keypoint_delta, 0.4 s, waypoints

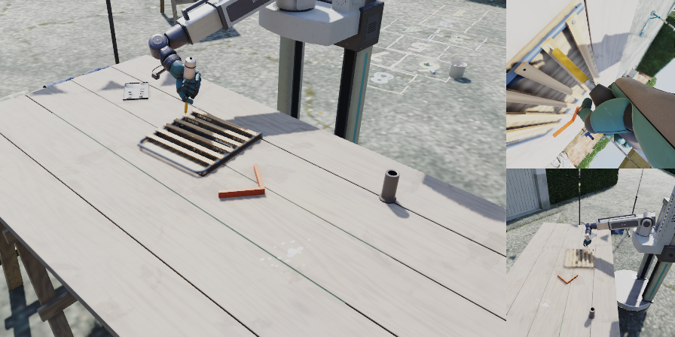R -205 731 1483, 8 31 -95, 90 38 20, 0, tips 36 65 102, 19 31 73, 6 29 74, -8 26 69, -21 27 70. Base. Camera 853, 1 56 83, 100 -1 0

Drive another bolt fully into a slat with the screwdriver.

R484504516505476494506473493t498503499i501500491m500500499r499503483l503501477
